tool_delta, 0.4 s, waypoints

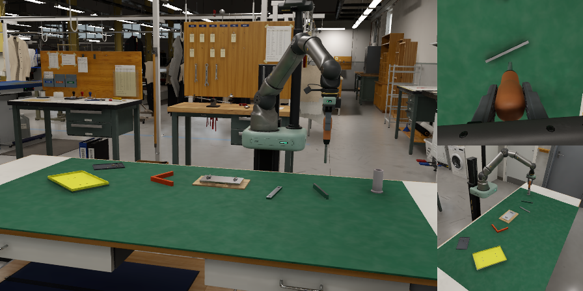R 438 257 1701, 0 100 -1, 24 0 97, 34. Base. Camera 532, 0 20 98, 100 -1 0

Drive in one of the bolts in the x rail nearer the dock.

R584478512500500500466 B500500500
